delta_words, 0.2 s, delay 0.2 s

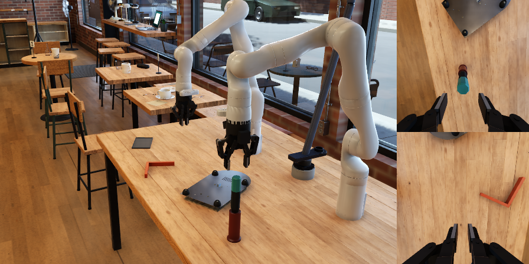R -67 616 1812, 0 100 0, -89 0 -45, 18. L 122 532 1157, 0 100 0, 95 0 32, 55. Camera 1576, 0 35 94, 100 0 0

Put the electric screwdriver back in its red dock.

R right 0 L up 31 tipaway 0
